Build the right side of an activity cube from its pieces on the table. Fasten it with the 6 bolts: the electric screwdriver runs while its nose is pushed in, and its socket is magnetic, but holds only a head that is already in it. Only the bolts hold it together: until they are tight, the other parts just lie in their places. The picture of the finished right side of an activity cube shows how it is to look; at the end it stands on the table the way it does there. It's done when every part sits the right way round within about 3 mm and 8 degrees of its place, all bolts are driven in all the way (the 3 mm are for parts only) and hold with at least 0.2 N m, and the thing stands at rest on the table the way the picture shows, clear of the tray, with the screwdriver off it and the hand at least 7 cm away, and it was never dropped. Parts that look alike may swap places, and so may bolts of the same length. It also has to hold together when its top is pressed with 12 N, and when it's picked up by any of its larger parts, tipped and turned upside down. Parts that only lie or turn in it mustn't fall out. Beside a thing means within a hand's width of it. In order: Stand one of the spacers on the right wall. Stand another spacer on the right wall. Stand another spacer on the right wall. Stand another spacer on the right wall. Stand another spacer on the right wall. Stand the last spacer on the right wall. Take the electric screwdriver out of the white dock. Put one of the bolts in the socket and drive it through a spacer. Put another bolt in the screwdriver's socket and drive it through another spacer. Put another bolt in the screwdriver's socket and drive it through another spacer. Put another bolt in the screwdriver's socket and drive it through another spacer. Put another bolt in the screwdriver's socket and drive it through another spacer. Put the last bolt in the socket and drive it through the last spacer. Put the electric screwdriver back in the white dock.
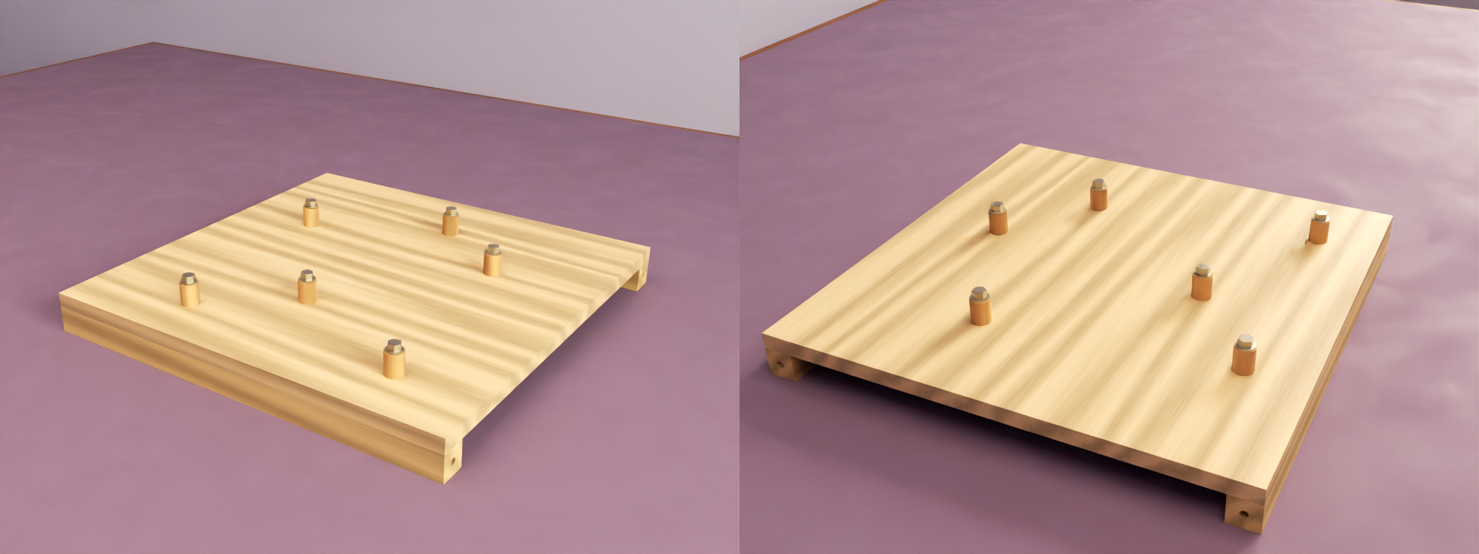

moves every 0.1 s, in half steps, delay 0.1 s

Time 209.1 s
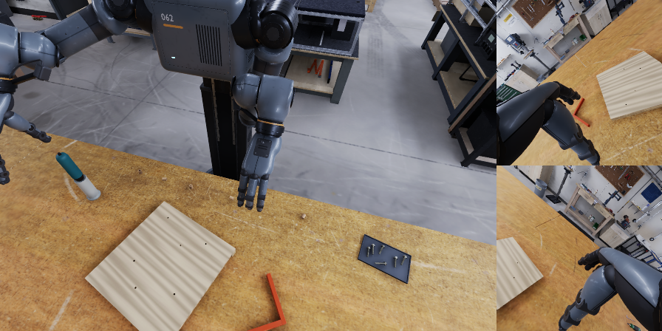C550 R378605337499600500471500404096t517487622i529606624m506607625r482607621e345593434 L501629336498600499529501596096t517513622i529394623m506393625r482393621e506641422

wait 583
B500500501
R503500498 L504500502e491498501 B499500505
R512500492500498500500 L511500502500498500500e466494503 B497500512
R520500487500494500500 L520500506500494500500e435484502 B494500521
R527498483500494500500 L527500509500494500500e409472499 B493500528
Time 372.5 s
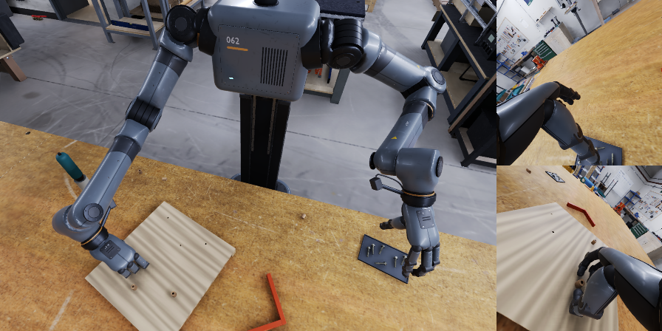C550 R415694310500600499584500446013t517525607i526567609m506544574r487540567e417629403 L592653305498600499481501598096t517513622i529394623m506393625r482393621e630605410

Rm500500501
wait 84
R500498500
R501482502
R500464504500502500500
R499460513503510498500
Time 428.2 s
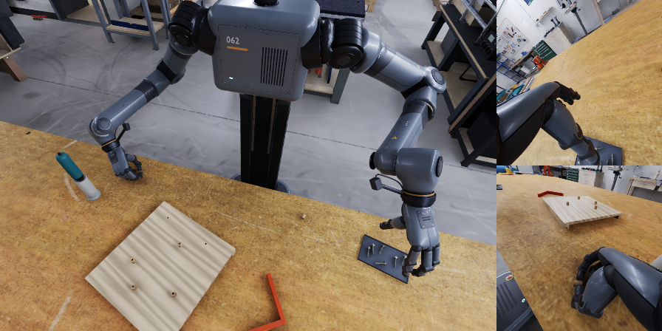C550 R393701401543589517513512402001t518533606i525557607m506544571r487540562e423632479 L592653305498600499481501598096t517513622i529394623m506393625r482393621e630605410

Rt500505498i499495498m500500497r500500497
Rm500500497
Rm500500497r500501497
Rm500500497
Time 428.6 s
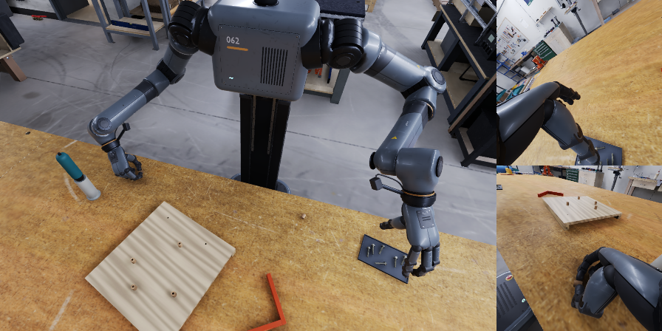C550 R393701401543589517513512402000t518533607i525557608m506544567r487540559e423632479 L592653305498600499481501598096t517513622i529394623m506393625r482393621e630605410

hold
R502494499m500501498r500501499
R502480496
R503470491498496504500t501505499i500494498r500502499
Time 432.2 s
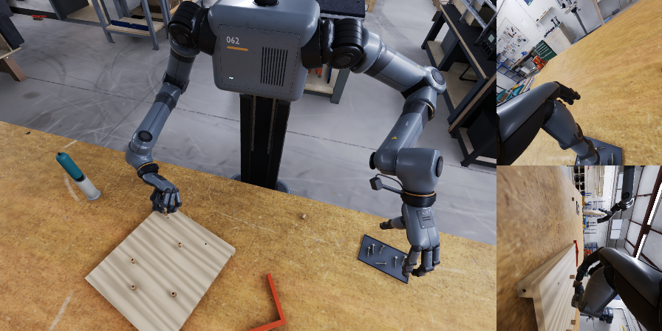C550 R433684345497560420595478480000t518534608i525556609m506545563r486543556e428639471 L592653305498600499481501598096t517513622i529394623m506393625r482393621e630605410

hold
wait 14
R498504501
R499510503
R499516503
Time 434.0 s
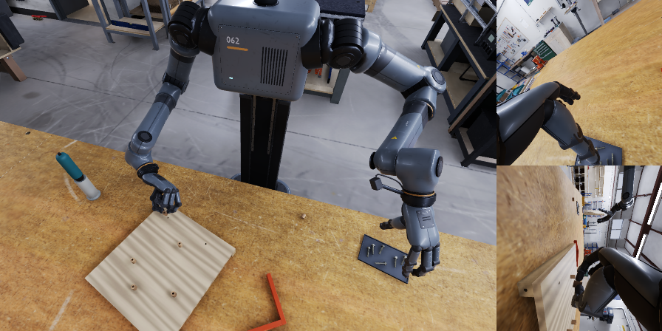C550 R432685345497560420595478480000t518534608i525556609m506545563r486543556e428639471 L592653305498600499481501598096t517513622i529394623m506393625r482393621e630605410

R499520503
R501518502
R500516500
R500514500
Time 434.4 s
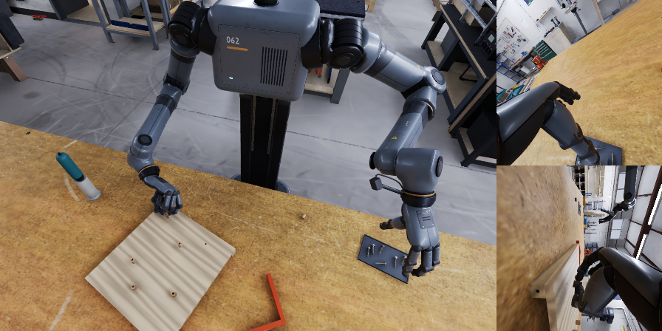C550 R432689345497560420595478480000t518534608i525556609m506545563r486543556e429640470 L592653305498600499481501598096t517513622i529394623m506393625r482393621e630605410

R500510500
R500506500
R500506500
hold
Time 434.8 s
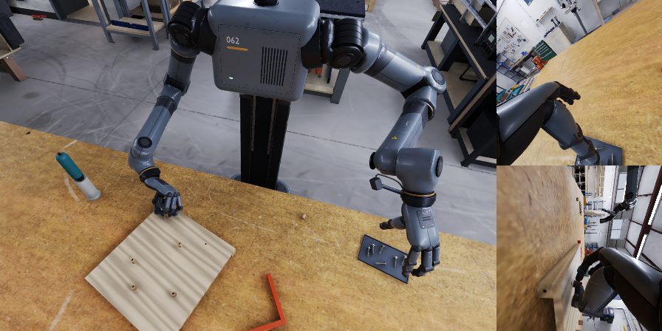C550 R432690345497560420595478480000t518534608i525556609m506545563r486543556e429640470 L592653305498600499481501598096t517513622i529394623m506393625r482393621e630605410

hold
Rt501503499i500496498
R498500501t500499500i500499500
Ri500501500
Rt500498500i500502500
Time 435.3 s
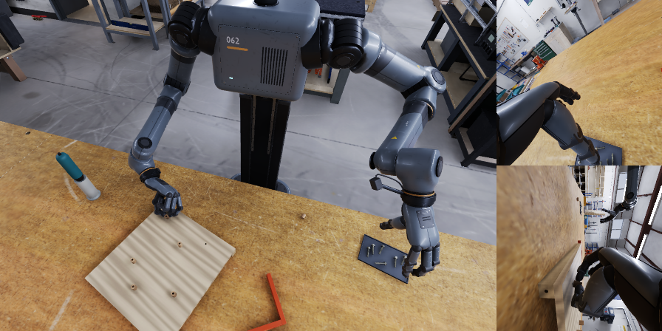C550 R432690345497560420595478480001t518533608i525556609m506545563r486543556e429640470 L592653305498600499481501598096t517513622i529394623m506393625r482393621e630605410

Rt500497500i500503500
Ri501505500m500499503r500499503
Rt500499500m500499507r500498506
Rt500501500i500502500m500498507r500497506
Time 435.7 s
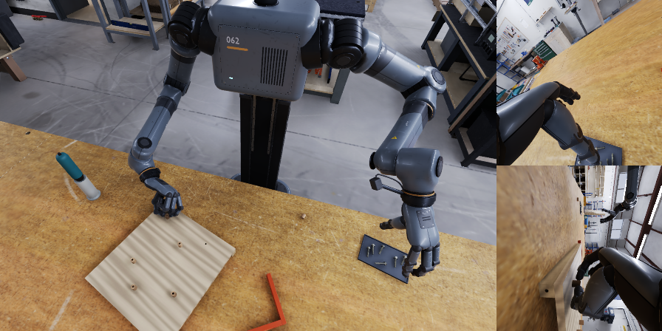C550 R432691345497560420595478480005t518530608i525560609m506544565r486543558e429640470 L592653305498600499481501598096t517513622i529394623m506393625r482393621e630605410

Rt500497500i501504500m500500506r500498506
Rt500495500i501506500m500500505r500499505
hold
hold
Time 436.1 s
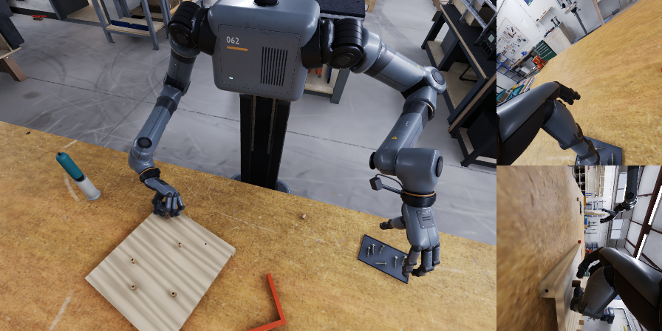C550 R432691345497560420595478480011t518527608i526566609m506543573r487540565e429640470 L592653305498600499481501598096t517513622i529394623m506393625r482393621e630605410

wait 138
Lm500502500
Lm500519499r501511501
Lm500544486r504542495
Li500501500m500554464r505562468
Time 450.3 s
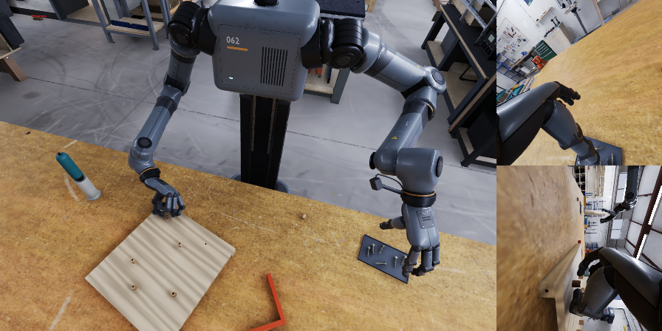C550 R432691345497560420595478480013t518526608i526567609m506543574r487540566e429640470 L592653305498600499481501598096t517513622i529394623m506407624r483401622e630605410

Lm500540458r503550450
Lm500517470r501522458
hold
Lm500501494r500501493
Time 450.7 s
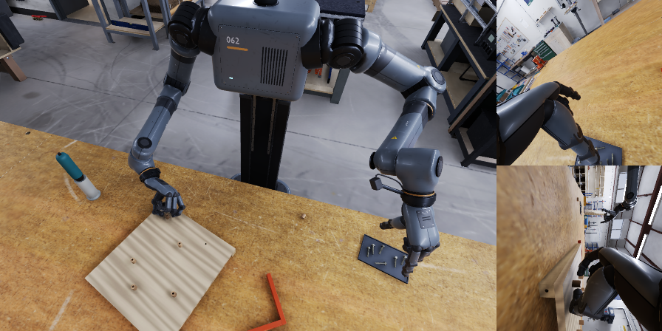C550 R432691345497560420595478480013t518526608i526567609m506543574r487540566e429640470 L592653305498600499481501598071t517513622i529395624m506456580r487460573e630605410

Lm500500496r500499495
Lm500500497
R500494500 L495500496t500498501i500501501
R502476499 L482500483
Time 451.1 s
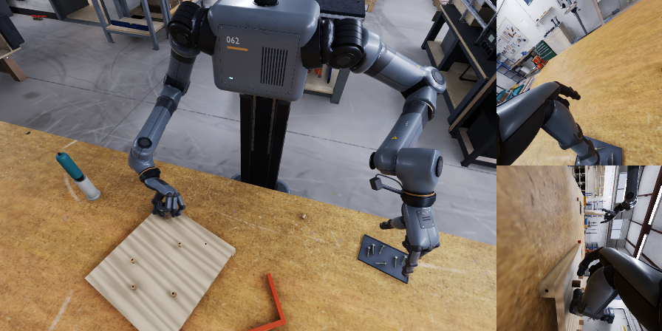C550 R432690345497560420595478480013t518526608i526567609m506543574r487540566e429640470 L592653304498600499481501598071t517513622i529395624m506456575r487459567e630605410

R500458500503502501500 L464500471t500497501i499507501
R496446500508506497500 L441508464t500497501
R491444501516510495500 L429514467500504500500t500492501i500506500
R488452500522512493500e486494500 L431518485500516504500t500490501i500506500
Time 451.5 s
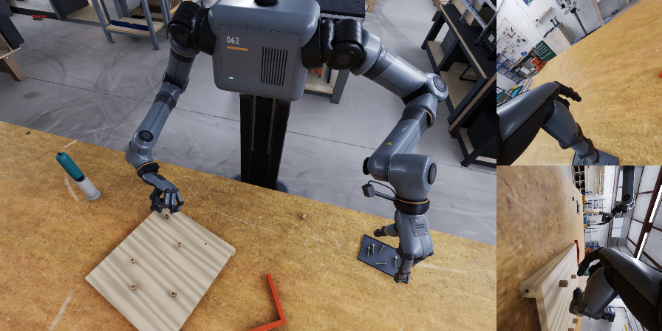C550 R432681346495564423595478476013t518526608i526567609m506543574r487540566e426638472 L582655298498600499482501598064t517509623i528402625m506456575r487459567e627609398

R488460500527514490500 L442520502500528507500i500506500
R490462499528514489500 L455522512501532509500t500494498i500506499
R490464499527510487500 L468522516501534509500t500495498i500506496
R489466502527506487500 L473522520503536508500t500495496i500506494
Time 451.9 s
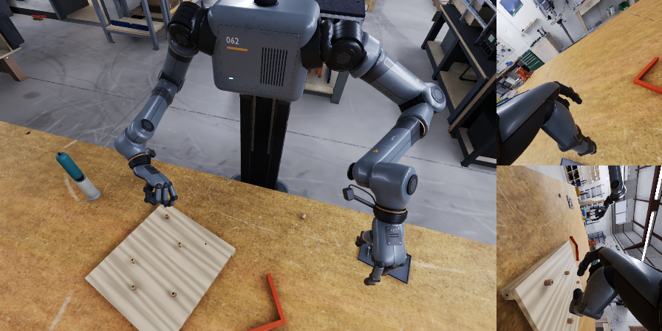C550 R429673346494578438590477463013t518526608i526567609m506543574r487540566e422637469 L570659299494600501502500600048t517498623i528410624m506456575r487459567e626609397

R488468503529504486500 L475520524503536508500t500495493i500505493
R483468504529500486500 L477520524504534509500t500496493i500504493
R482468505527498487500 L480522525505534508500t500493490i500504493
R479466504527496487500 L483520525504534507500t500495493i500505493
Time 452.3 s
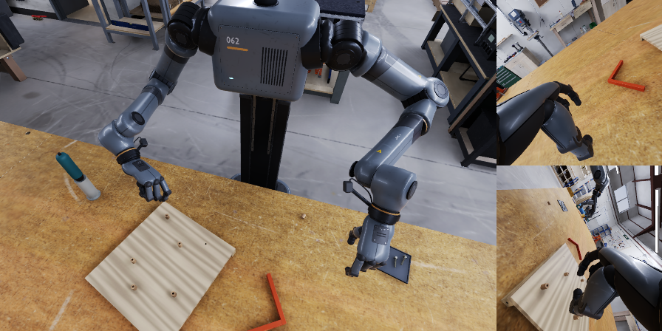C550 R427666348502590456587477456013t518526608i526567609m506543574r487540566e414634463 L564664304489599505528498596038t518491615i527418615m506456575r487459567e628606399

R481466503528494484500 L482520528504534507500t500495494i500505495e510468493
R479466501528494484500 L484520530507534507500t500496497i500505498
R478466500529494486500 L485522529506534506500t500495498i500504499
R476464504527494487500 L485522529506536506500i500505500
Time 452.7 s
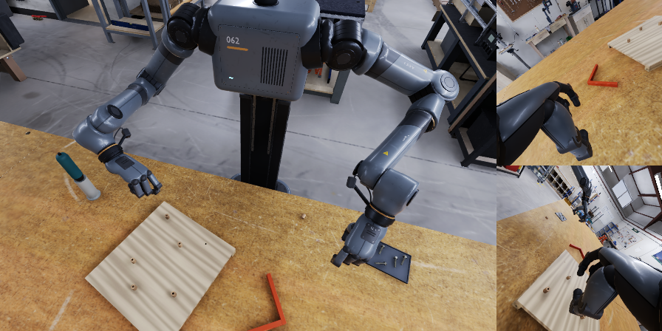C550 R423659350513596476586477455013t518526608i526567609m506543574r487540566e406630453 L560668311487598513552496585028t518484608i527424609m506456575r487459567e630600397

R477462505527494487500 L484520527508536505500t500495500i500505500
R477464505529496486500 L486520530508534505500i500505500
R476466504529500486500 L489520531508534505500t500497500i500505500
R476468504527502487500 L489522531508534505500t500497500
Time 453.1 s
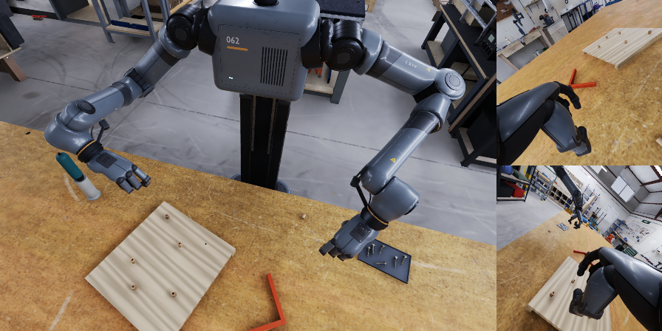C550 R418651352523597497586478453013t518526608i526567609m506543574r487540566e400625445 L557673318488597521573495569020t518479608i526430609m506456575r487459567e630598394

R474466505527504487500 L489522531509534503500
R473464506528506484500 L490522535508536502500t500497500i500501500
R474464507528510484500 L491520534508536502500t500501500
R472468509526514485500 L490518533508534502500t500497499i500505499m500500499r500500499
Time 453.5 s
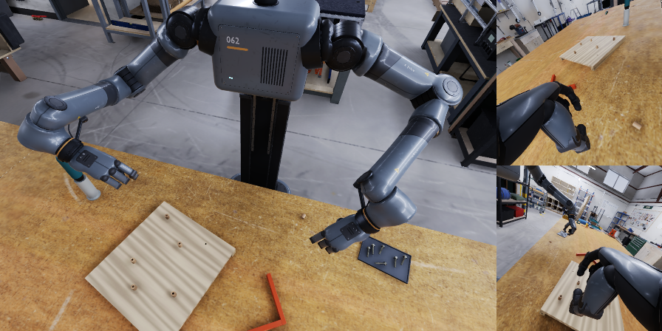C550 R413643354534593516581480445013t518526608i526567609m506543574r487540566e396621439 L555678325492595529588493546015t518476608i526433609m506456575r487459567e627602391

R470470510525518484500 L490518533508534502500t500493498i499508497m500500497r500500497
R470472510524520482500 L490520533507536500500t500491497i499508496
R472474511522522483500 L492520532509534499500t499501500i500496501m500500501r500500501
R472476511520524483500 L492520532509534499500
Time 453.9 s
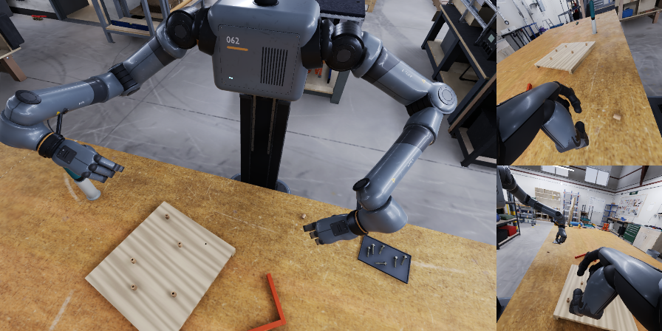C550 R407636356548583527570482431013t518526608i526567609m506543574r487540566e394618439 L553682333500593536597492521004t518469606i525441606m506456573r487459564e624607387

R473478510519526481500 L493520533508534497500t500504502
R475480509517526482500 L491522534508534497500
R475482509517528482500 L492524532508534497500
R475484509514528481500 L493522533508536497500
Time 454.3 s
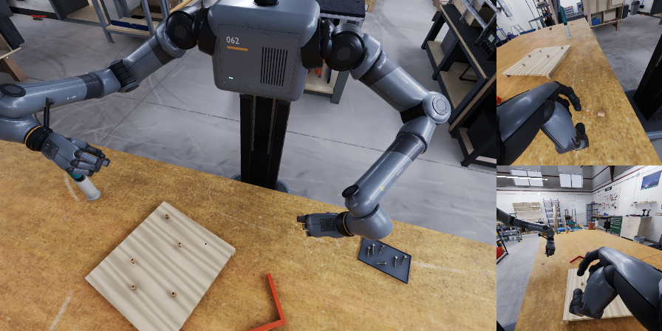C550 R402631358564572527553484417013t518526608i526567609m506543574r487540566e394617443 L552687340511591540599490495012t517474608i526434609m506456575r487459566e620611383

R476486511511528481500 L495520532508534497500
R474488512511528481500 L495520529507532496500
R474488512510530479500 L496518524505528497500
R474488512509530480500 L498520518503518498500
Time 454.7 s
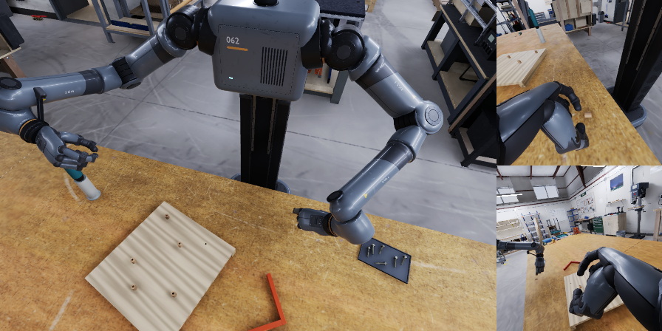C550 R397627360579559517531486406013t518526608i526567609m506543574r487540566e395618449 L551691347523588540595489470012t518474608i526434609m506456575r487459566e616615379

R475488514506528480500 L497518514502510499500
R475490514506528480500 L501510509
R474490515505530478500
R475492516503530479500
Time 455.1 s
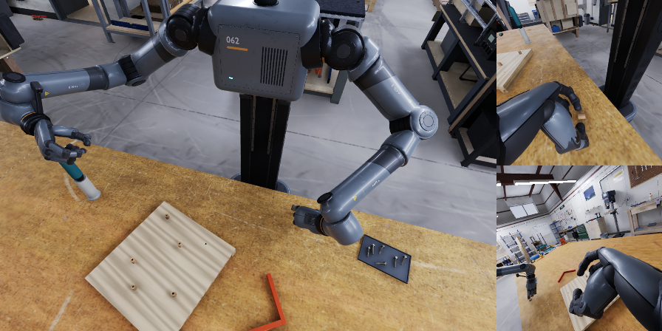C550 R392624362589546501508488401013t518526608i526567609m506543574r487540566e398620457 L551694350527588540592488463012t518474608i526434609m506456575r487459566e615616379

R475494516502528477500
R472492516501528476500
R469494515499528477500
R470496517499526477500
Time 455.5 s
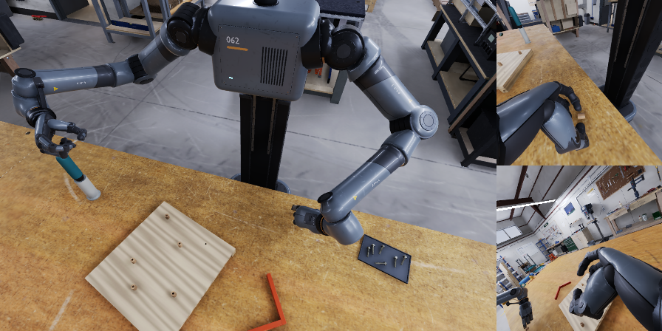C550 R386622365594530481484490402013t518526608i526567609m506543574r487540566e403624464 L551694350527588540592488463012t518474608i526434609m506456575r487459566e615616379

R470498517498526475500
R469498518495526474500
R465500520493524474500
R464504518491522472500
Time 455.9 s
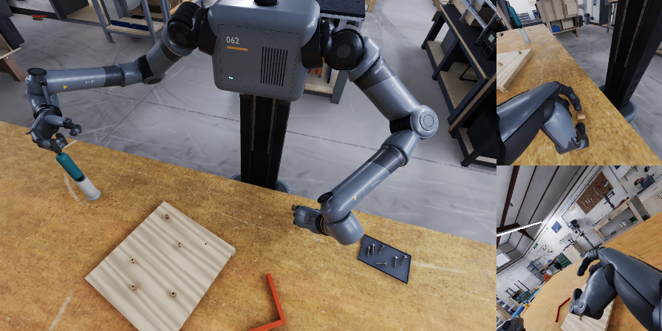C550 R379620368592512463463492407013t518526608i526567609m506543574r487540566e409627469 L551694350527588540592489463012t518474608i526434609m506456575r487459566e615616379

R464506518490522473500
R467508519490518473500
R470510517490514478500
R474512512493508485500
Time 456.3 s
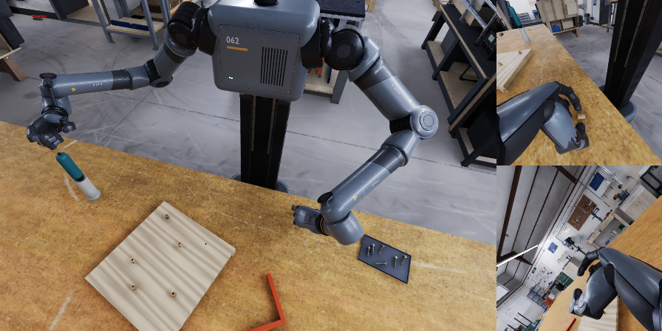C550 R371621371586490449449495414013t518526608i526567609m506543574r487540566e414632469 L551694350527588540592488463012t518474608i526434609m506456575r487459566e615616379

R479514509496504493500
hold
hold
hold
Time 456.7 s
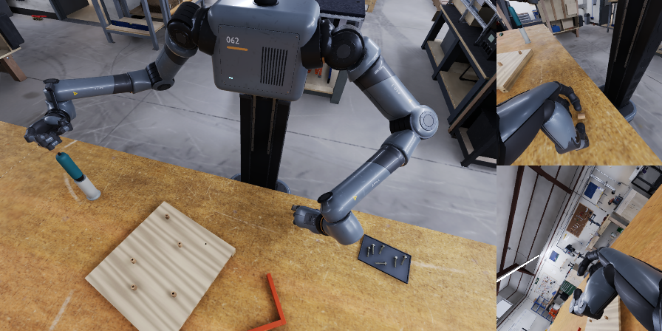C550 R368623373584485447446495416013t518526608i526567609m506543574r487540566e415633468 L551694350527588540592488463012t518474608i526434609m506456575r487459566e615616379

hold
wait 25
L497502502
L492506505
L488512510
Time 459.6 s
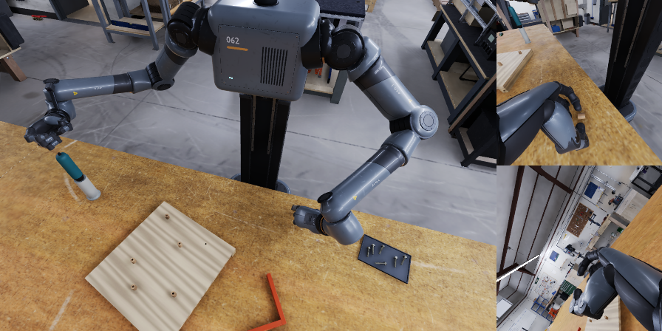C550 R368623373584485447446495416013t518526608i526567609m506543574r487540566e415633468 L551694350527588540592488463012t518474608i526434609m506456575r487459566e615616379

L489516512
L494516509502498499500
L496516505
R500500500 L498514504
